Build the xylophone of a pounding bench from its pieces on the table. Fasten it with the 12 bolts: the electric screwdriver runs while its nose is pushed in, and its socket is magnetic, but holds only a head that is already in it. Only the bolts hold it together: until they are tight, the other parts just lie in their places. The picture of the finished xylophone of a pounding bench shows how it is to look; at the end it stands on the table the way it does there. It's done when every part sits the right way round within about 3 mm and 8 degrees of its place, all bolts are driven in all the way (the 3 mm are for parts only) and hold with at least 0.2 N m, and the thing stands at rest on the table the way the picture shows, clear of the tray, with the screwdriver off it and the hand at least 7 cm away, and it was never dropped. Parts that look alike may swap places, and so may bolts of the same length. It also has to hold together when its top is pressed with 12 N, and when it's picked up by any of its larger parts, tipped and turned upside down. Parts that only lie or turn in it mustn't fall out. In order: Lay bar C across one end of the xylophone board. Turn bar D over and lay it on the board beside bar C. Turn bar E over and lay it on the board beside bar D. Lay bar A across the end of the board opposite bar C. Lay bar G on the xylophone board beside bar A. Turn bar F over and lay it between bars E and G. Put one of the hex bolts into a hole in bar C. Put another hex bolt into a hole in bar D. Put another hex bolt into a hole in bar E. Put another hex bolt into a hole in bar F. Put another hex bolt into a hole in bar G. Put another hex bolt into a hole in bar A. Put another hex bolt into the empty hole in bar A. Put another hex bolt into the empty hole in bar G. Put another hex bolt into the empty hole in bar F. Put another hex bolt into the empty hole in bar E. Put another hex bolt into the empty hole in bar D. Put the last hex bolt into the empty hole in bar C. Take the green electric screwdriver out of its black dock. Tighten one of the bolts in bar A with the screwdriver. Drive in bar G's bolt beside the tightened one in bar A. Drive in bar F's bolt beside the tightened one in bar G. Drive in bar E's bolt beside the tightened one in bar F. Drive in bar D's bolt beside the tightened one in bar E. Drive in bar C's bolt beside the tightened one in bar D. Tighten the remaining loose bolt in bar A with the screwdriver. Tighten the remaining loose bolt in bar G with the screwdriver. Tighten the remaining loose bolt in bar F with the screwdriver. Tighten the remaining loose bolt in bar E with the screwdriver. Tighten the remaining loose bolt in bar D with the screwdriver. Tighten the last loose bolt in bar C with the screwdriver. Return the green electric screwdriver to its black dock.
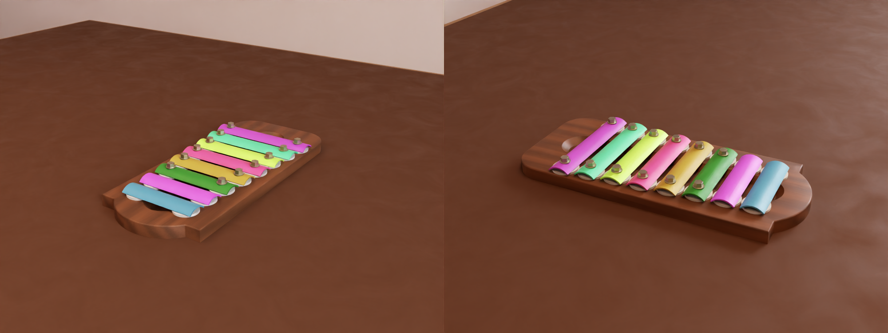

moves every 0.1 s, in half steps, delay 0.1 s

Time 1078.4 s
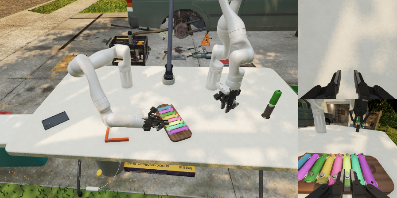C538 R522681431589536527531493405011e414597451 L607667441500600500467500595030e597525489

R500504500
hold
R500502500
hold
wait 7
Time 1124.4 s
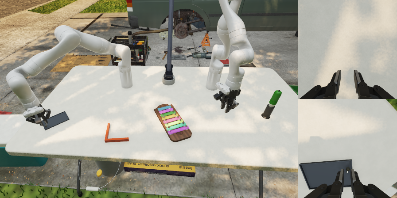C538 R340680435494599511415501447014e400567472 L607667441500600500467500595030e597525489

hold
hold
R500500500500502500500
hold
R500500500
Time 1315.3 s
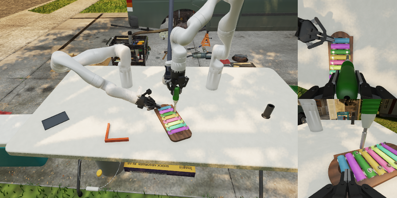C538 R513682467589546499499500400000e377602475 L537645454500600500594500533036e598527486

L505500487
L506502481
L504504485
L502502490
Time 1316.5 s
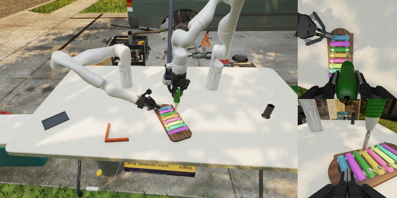C538 R513682467589546499499500400000e377602475 L538646451500600500594500533036e598528484

hold
L499506503
hold
L501508502
hold
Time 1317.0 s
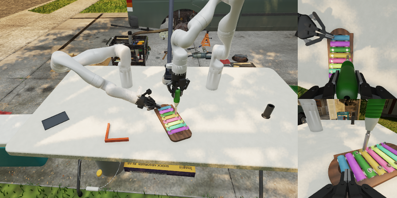C538 R513682467589546499499500400000e377602475 L538647451500600499594500533036e598528484

L500508500
L500508500
hold
L502508499
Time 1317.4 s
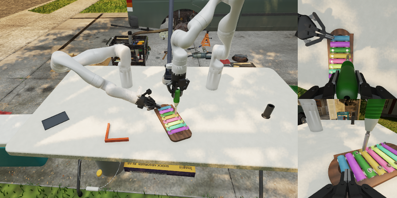C538 R513682467589546499499500400000e377602475 L538647451500600500594500533036e598528484

hold
hold
hold
hold
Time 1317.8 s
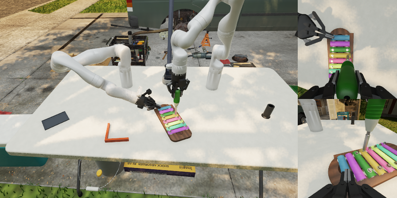C538 R513682467589546499499500400000e377602475 L538648451500600500594500533036e598528484

hold
hold
hold
hold
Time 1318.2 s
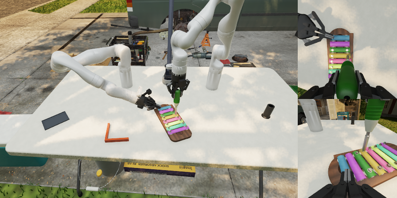C538 R513682467589546499499500400000e377602475 L538648451500600500594500533036e597528484

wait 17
L500506500
L500508500
L500510500
L501510502
L501510502
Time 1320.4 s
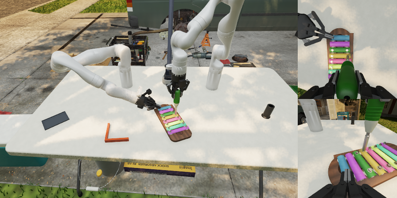C538 R513682467589546499499500400000e377602475 L538648451500600500594500533036e597528484

L501510502
L500510500
L500512500
hold
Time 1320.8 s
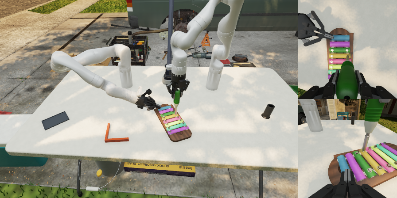C538 R513682467589546499499500400000e377602475 L538648451500600500594500533036e597528484

L501512502
hold
hold
L500512500
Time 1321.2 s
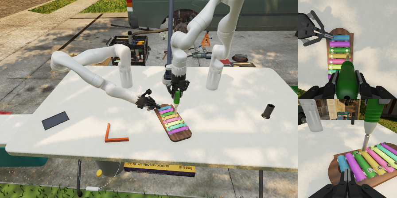C538 R513682467589546499499500400000e377602475 L538649451500600500594500533036e597528483

hold
L500512500
hold
L500512500
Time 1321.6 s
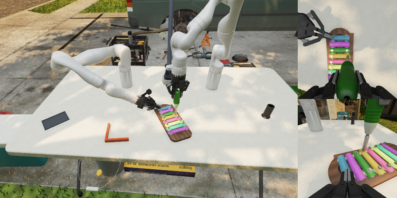C538 R513682467589546499499500400000e377602475 L538649451500600500594500533036e597528483

hold
hold
hold
hold
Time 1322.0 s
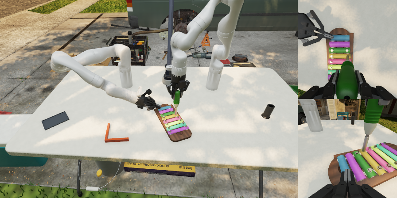C538 R513682467589546499499500400000e377602475 L538649451500600500594500533036e597528483

hold
L500510500
hold
hold
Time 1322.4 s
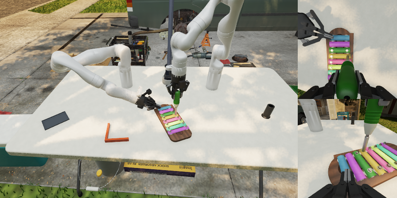C538 R513682467589546499499500400000e377602475 L538650451500600500594500533036e597528483

hold
hold
hold
hold
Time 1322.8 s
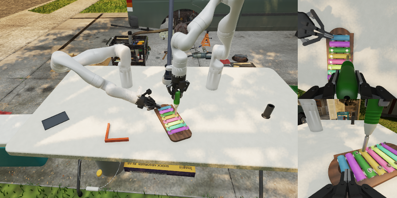C538 R513682467589546499499500400000e377602475 L538650451500600500594500534036e597529483

hold
hold
hold
hold
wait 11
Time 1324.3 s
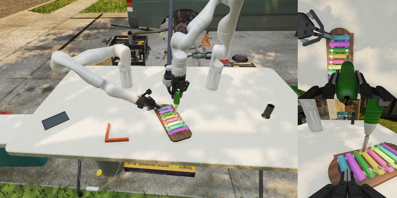C538 R513682467589546499499500400000e377602475 L538650451500600500594500533036e597529483

hold
hold
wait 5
L500500500
L500490500
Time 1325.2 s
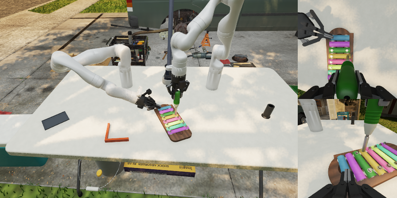C538 R513682467589546499499500400000e377602475 L538650451500600500594500533036e597529483

L501482502
L500478500
L503476492
L506484486
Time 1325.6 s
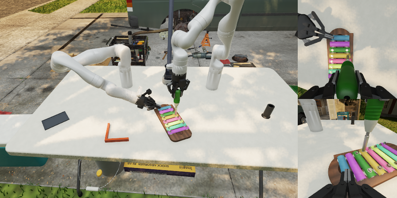C538 R513682467589546499499500400000e377602475 L538647451500600499594501533036e598527485

L511490481
L509492482
L507496488
hold
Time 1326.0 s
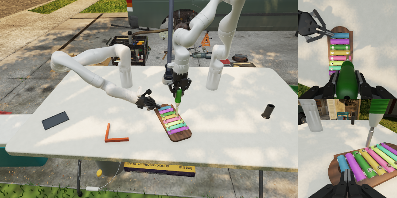C538 R513682467589546499499500400000e377602475 L540645448500600500594500533036e599527484

L500498500
hold
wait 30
L500498496
L502500486
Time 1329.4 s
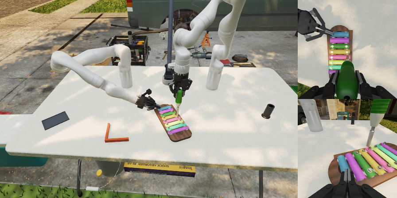C538 R513682467589546499499500400000e377602475 L540645447500600500594500533036e599527484

L505502482
L505504487
L501504493
L501504497
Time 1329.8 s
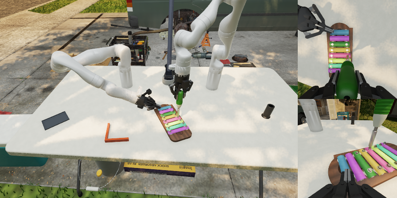C538 R513682467589546499499500400000e377602475 L541645445500600500594500533036e599528482

L500502500
L500502500
L500502500
L500502500
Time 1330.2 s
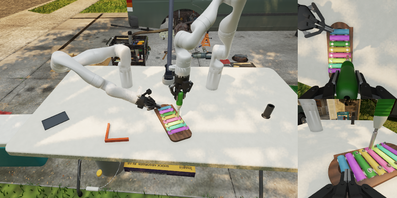C538 R513682467589546499499500400000e377602475 L541646444500600500594500533036e599529482

L500502500
hold
L501502502
hold
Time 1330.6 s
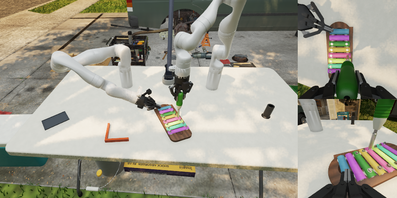C538 R513682467589546499499500400000e377602475 L541647444500600500594500533036e599529481

L501500502
L500500500
hold
L500502500
hold
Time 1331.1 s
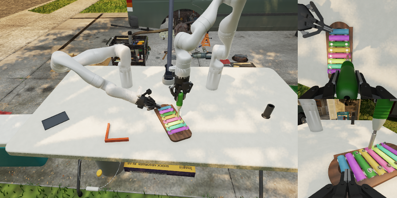C538 R513682467589546499499500400000e377602475 L541648444500600500594500533036e599529482

L500504500
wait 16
L500506500
L500508500
L500510500
L500510500
L501510502
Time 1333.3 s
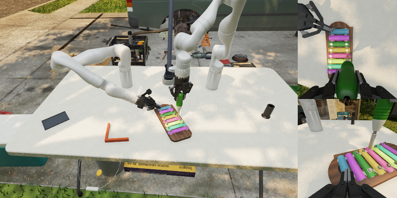C538 R513682467589546499499500400000e377602475 L541648444500600500594500533036e599529481

L501512502
hold
L500512500
hold
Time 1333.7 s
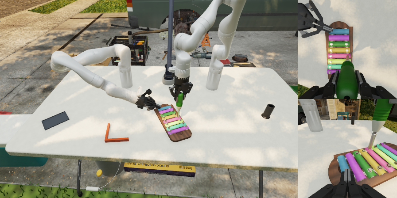C538 R513682467589546499499500400000e377602475 L541649444500600500594500533036e598529481

L500512500
hold
L501512502
hold
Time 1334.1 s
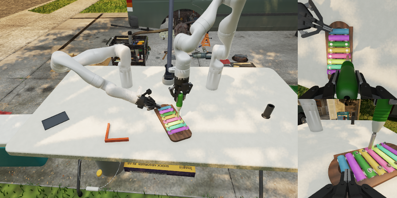C538 R513682467589546499499500400000e377602475 L541649444501600500594500533036e598529481

L501512502
hold
L500512500
Le505504491
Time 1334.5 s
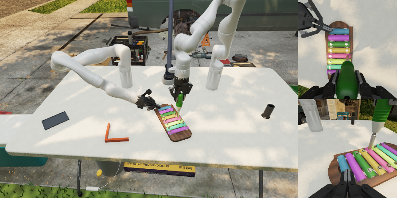C538 R513682467589546499499500400000e377602475 L541649445500600500594500533036e598529481

hold
hold
hold
hold
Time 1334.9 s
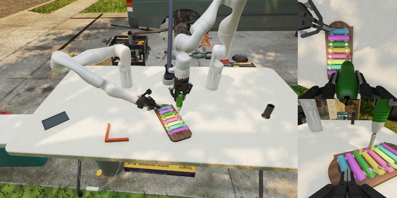C538 R513682467589546499499500400000e377602475 L541649444500600500594500533036e599530480

hold
L501510502
hold
hold
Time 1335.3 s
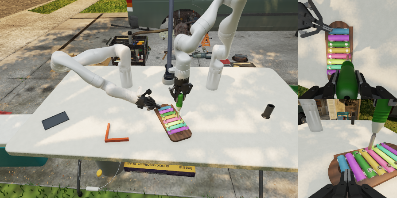C538 R513682467589546499499500400000e377602475 L541650444500600500594500533036e599530480

hold
hold
hold
hold
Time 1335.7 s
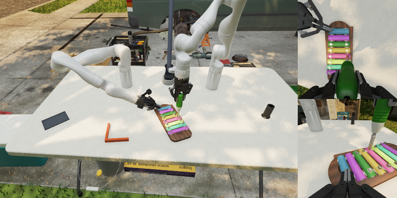C538 R513682467589546499499500400000e377602475 L541650445500600500594500533036e599530480

hold
hold
hold
hold
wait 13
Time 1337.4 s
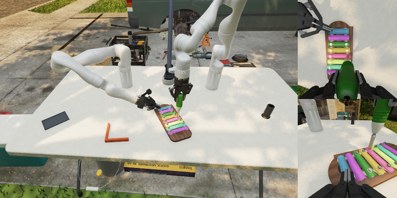C538 R513682467589546499499500400000e377602475 L541650445500600500594500533036e599530480

hold
hold
hold
hold
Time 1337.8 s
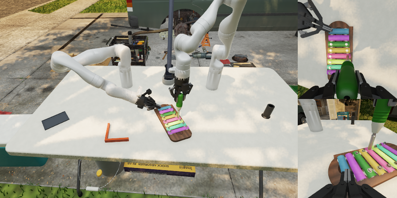C538 R513682467589546499499500400000e377602475 L541650445500600500594500533036e599530480

hold
hold
hold
hold
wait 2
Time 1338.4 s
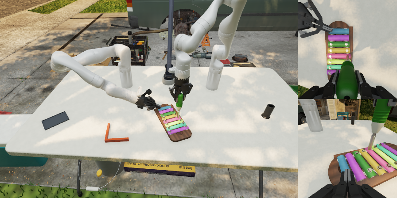C538 R513682467589546499499500400000e377602475 L541650445500600500594500533036e599530480

hold
hold
hold
hold
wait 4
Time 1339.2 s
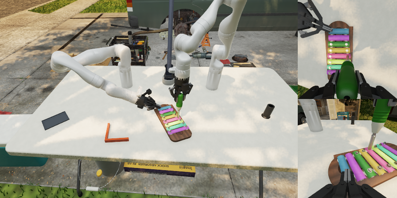C538 R513682467589546499499500400000e377602475 L541650445500600500594500533036e599530480

hold
hold
hold
hold
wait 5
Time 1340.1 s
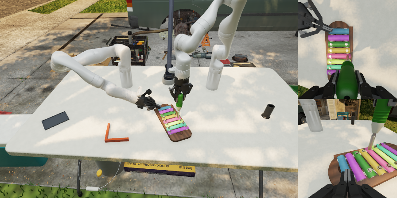C538 R513682467589546499499500400000e377602475 L541650445500600500594500533036e599530480

hold
hold
hold
hold
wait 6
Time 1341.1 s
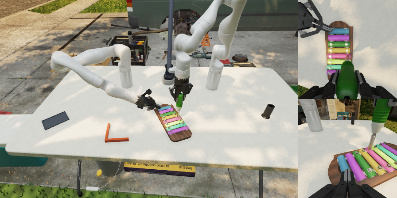C538 R513682467589546499499500400000e377602475 L541650445500600500594500533036e599530480

hold
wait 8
L500500500
L500490500
L500484500
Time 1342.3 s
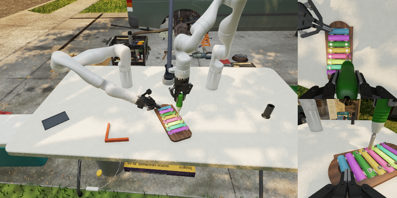C538 R513682467589546499499500400000e377602475 L541649444500600500594500533036e599530480

L502478499
L504476494
L506482486
L509490482
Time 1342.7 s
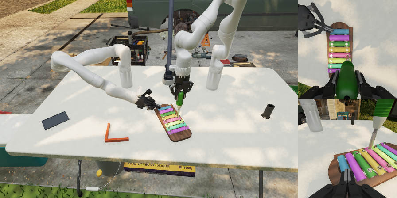C538 R513682467589546499499500400000e377602475 L541646444500600500594500533036e600528482

L508494480
L505498488
hold
hold
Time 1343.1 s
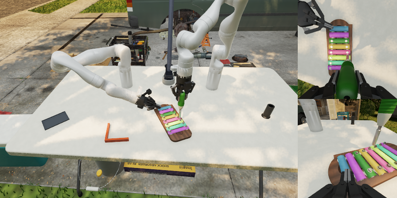C538 R513682467589546499499500400000e377602475 L543645441500600500594500533036e601529481

L500496500
hold
hold
hold
hold
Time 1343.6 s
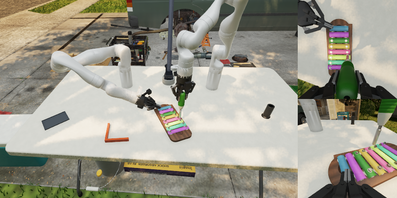C538 R513682467589546499499500400000e377602475 L543645441500600500594500533036e601529481

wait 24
L500498496
L503500487
L506502481
L506504486
L503504492
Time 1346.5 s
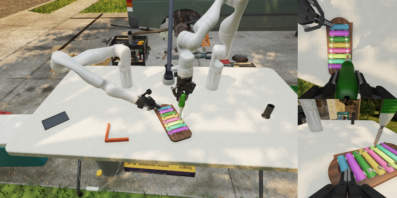C538 R513682467589546499499500400000e377602475 L544645439500600500594500533036e601530480

L498504496
L499504498
hold
L500502500
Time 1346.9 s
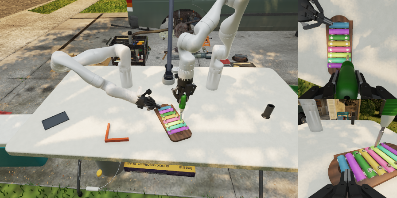C538 R513682467589546499499500400000e377602475 L544646437500600500594500533036e601530479

hold
L500502500
hold
L501502502
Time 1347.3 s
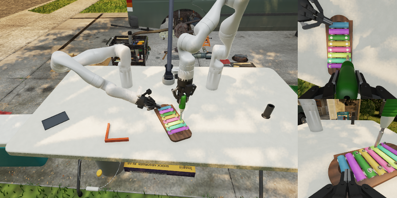C538 R513682467589546499499500400000e377602475 L544647437500600500594500533036e600530478

L501502502
L499502503
L501500502
hold
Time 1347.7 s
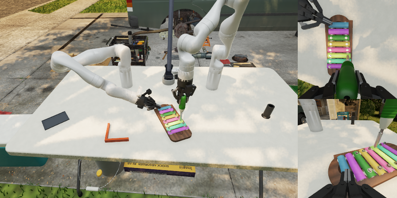C538 R513682467589546499499500400000e377602475 L544647438500600500594500533036e600530478

L500502500
hold
L500504500
hold
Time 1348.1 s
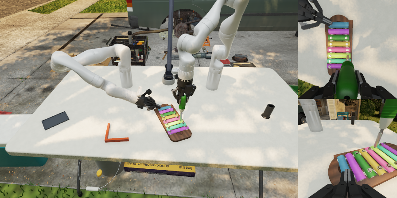C538 R513682467589546499499500400000e377602475 L544647438500600500594500533036e600530478

hold
hold
hold
hold
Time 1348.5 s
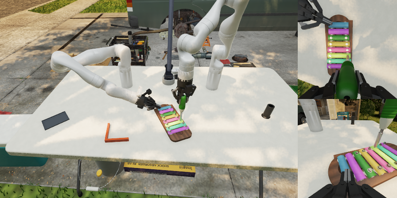C538 R513682467589546499499500400000e377602475 L544648438500600500594500533036e600530478

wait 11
L500506500
L500508500
L500510500
L501510502
